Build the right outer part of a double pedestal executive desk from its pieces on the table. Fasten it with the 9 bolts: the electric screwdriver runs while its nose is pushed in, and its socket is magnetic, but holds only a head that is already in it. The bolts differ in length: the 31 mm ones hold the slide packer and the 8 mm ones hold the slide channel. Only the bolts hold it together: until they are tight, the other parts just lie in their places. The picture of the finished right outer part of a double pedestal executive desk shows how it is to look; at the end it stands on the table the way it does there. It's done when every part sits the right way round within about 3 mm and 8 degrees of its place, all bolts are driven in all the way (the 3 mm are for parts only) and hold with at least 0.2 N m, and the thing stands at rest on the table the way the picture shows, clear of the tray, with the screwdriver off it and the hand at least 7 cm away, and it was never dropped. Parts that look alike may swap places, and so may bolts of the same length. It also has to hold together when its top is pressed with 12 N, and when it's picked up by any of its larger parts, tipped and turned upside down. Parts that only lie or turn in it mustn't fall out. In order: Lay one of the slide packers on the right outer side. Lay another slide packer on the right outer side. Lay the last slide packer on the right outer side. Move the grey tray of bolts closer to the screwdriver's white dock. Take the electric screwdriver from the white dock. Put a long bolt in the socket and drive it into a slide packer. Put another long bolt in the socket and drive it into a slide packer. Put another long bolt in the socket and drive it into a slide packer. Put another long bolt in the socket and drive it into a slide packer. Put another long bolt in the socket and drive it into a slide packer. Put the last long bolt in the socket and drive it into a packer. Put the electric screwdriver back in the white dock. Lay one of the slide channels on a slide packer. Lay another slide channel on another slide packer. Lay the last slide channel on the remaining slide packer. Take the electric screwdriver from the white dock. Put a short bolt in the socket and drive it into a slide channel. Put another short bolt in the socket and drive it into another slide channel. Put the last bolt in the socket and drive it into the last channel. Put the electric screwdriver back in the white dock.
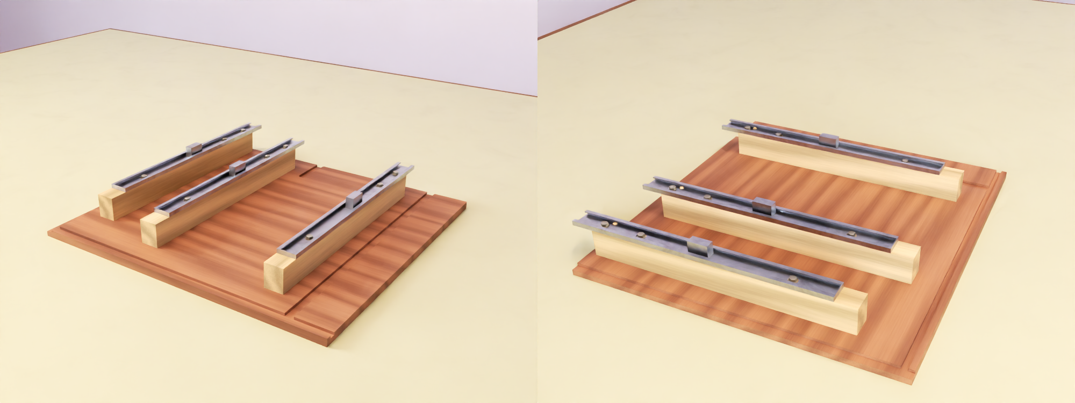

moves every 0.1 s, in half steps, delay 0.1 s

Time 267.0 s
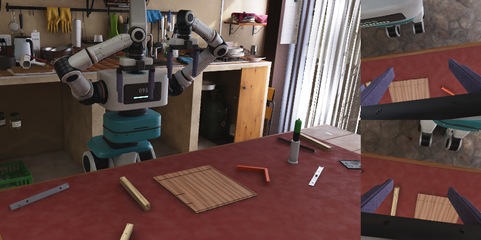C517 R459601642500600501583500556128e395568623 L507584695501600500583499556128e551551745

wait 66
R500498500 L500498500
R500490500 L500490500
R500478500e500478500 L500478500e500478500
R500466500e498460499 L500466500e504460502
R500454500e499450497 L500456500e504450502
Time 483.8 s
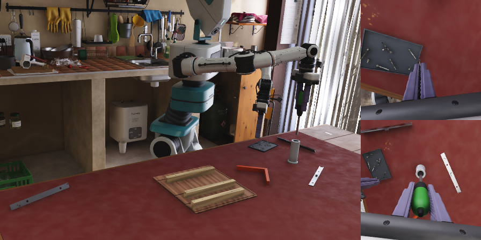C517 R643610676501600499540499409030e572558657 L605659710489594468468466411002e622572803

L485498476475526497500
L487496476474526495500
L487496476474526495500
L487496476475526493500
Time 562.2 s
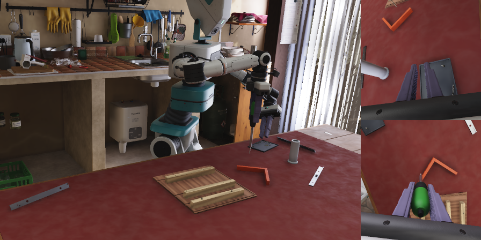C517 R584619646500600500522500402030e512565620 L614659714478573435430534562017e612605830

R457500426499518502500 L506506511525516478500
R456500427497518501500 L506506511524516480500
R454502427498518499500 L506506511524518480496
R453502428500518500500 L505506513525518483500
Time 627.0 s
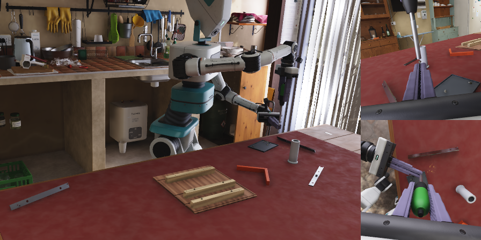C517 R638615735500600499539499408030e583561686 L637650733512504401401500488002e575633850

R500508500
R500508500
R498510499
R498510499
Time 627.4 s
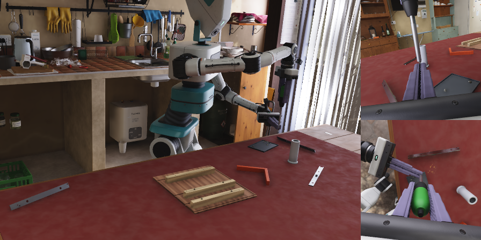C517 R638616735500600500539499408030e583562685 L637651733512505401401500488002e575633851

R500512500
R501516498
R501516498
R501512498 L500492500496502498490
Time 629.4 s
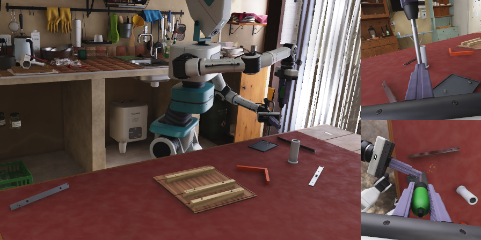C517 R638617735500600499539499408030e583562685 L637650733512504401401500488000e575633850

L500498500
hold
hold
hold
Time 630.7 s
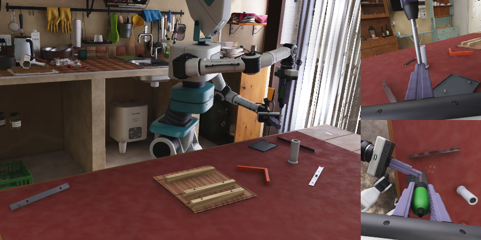C517 R638617735500600499539499408030e583562685 L637650733511504401401500489000e575633850

L500498500500500500520
hold
hold
hold
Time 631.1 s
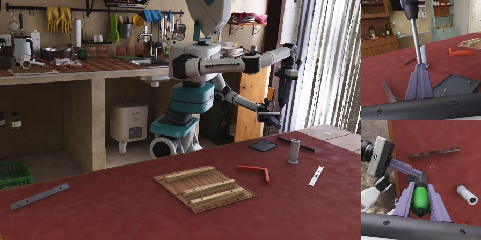C517 R638617735500600499539499408030e583562685 L637650733512505401401500488000e575633851

hold
hold
hold
R500496500 L499504506
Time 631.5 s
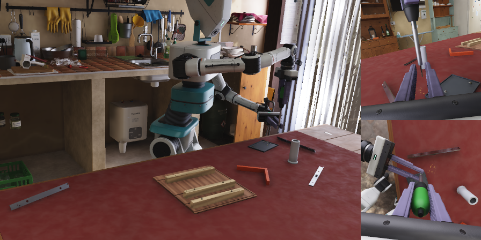C517 R638618735500600499539499408030e583563685 L637650733511504401401500489020e575633851

R500494500 L498506514
R497492492 L496508523502500501500
R489492480500502500500 L496508524504500502480
R480492462500504500500 L495508520510500502500
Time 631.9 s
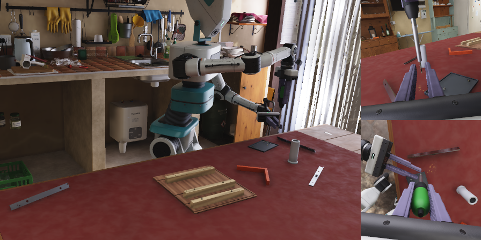C517 R637617733501600499539499408030e582562682 L637651737512505401401500488020e574632853

R468494446499506502500 L494510513516500503500
R460498429499508502500 L493510506523500504500
R454502418499508502500 L493512497526500505500
R447502412502510501500 L494510493528500506500
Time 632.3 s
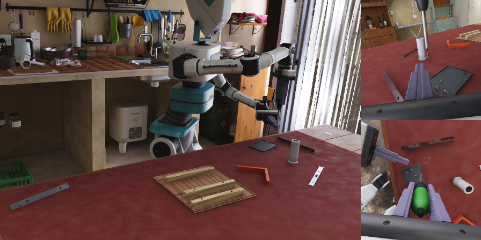C517 R630616720501600499534499406030e577563665 L635653739511519403401499488000e579624860

R445502413502510501500 L494510493530500507500
R443502417499508502500 L494510493532500506500
R440502420498508504500 L494510495532500506500
R437502421499510502500 L494510495530500507500
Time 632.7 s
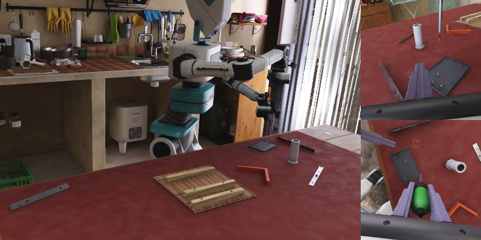C517 R618617701501600499528499404030e565565646 L634655737510541410401498488000e592609862

R435502420499510502500e427502429 L492512494530498507500e544456485
R433500419499508502500 L493512497532498508500
R433500421499508502500 L493510497532498508500
R431502425501508503500 L494508495530498507500
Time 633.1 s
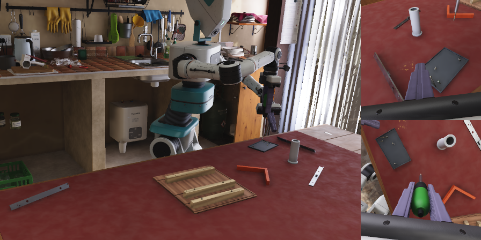C517 R603618684501600499521499402030e547566632 L633658736509561422401496486000e601602857

R430502427501508503500 L493508497531498505500
R429502428499508502500 L493508497531498505500
R427502429499508502500 L493508497531498505500
R426500431500508500500 L493508497532498506500
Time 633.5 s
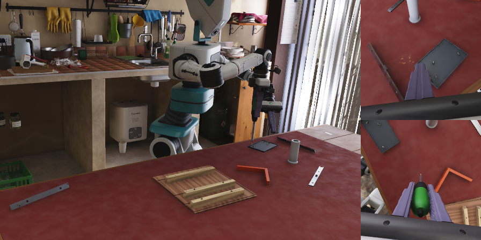C517 R588619667500600499515499401030e526569622 L631659736507578438402495483000e607601849

R423500432500508500500 L493508497532498506500
R422502434499508502500 L492506499531500505500
R424504435499508502500 L491506500531500505500
R421506436499508502500 L492506499531498505500
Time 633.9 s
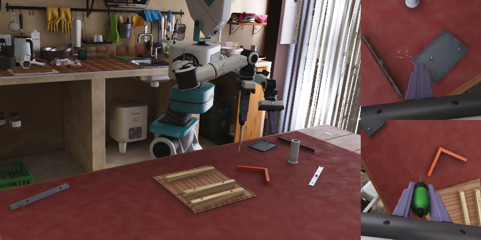C517 R571619652501600500509500400030e502571620 L630661735505591458402496480000e614598836

R421504438499508502500 L493504497531498505500
R420504439499508502500 L493504497531498503500
R420504439499508502500 L493504497531498503500
R421504442500508500500e409510536 L492506499527498503500
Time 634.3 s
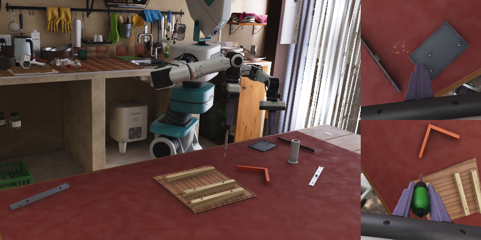C517 R553621638500600499503499400030e479571625 L628662735502598481403497478000e619595820

R422502445500506500500 L494510499523498502500e508484444
R433506454499506502500e436510535 L496514500519498502500
R448512463499506502500 L498514499514498502500
R467518476 L499520502510500502500
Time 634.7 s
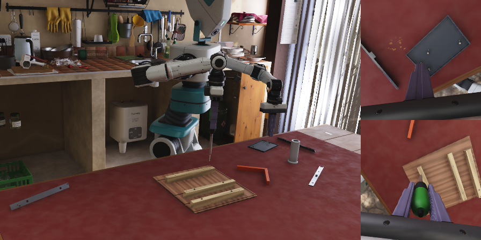C517 R537623627500600500498500400030e464574633 L627665734500600497403499476000e620594810

R484516486 L500516500
R494516495 L497518501
R498512499 L499514502
R500510500 L500510500
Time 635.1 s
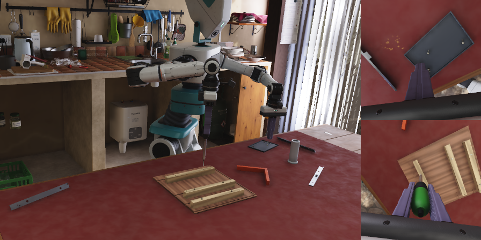C517 R534626624499600499497499400030e461573635 L627668735499600500403499476000e619596809

R502506501 L501506498
R502504501 L501504498
hold
hold
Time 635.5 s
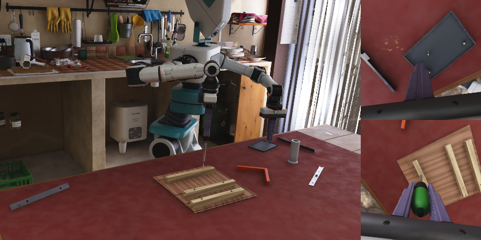C517 R534628624500600499497499400030e461573635 L627669734499600500403499476000e619596809

hold
hold
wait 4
R502500501
R502502501
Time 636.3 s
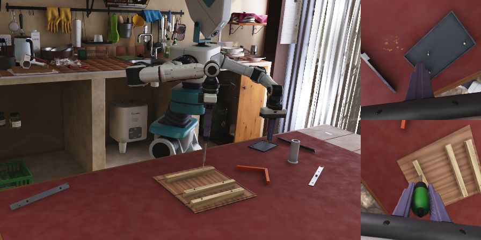C517 R534628624500600499497499400030e461573635 L627669734499600500403499476000e619596809

hold
R499502502
hold
R500502500
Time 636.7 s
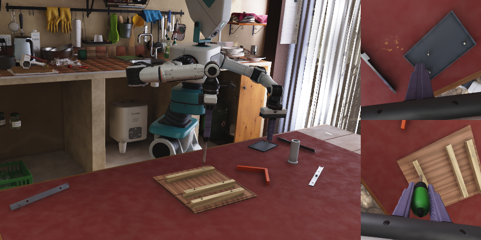C517 R534629625500600499497499400030e461573635 L627669734499600500403499476000e619596809

hold
R498502499
hold
hold
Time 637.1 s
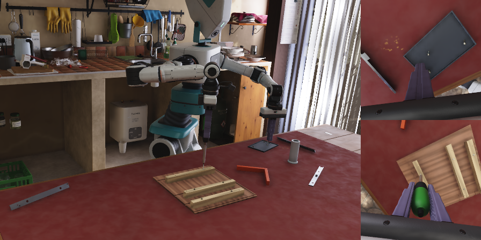C517 R534629625500600499497499400030e461573635 L627669734499600500403499476000e619596809

R500500500
R500500500499500502500
hold
hold
hold
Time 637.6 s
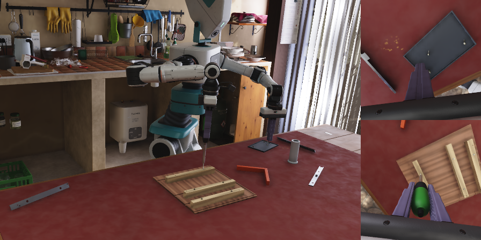C517 R534630625499600499497499400030e461573635 L627669734499600500403499476000e619596809

hold
R500502500
R502506501
R500510500
R500510500
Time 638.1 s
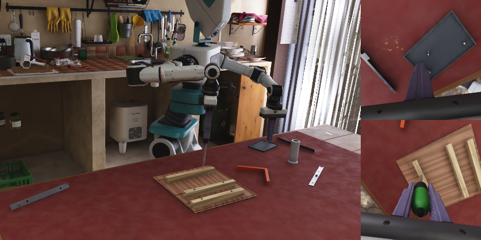C517 R534631625499600499497499400030e461573635 L627669734499600500403499476000e619596809

R500508500
R499508502
R500508500
R500508500
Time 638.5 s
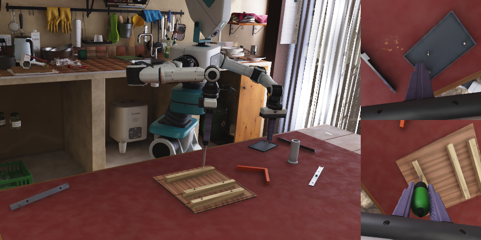C517 R534633625499600499497499400030e461572635 L627669734499600500403499476000e619596809

R500506500
R500504500
R499504502
R499504502
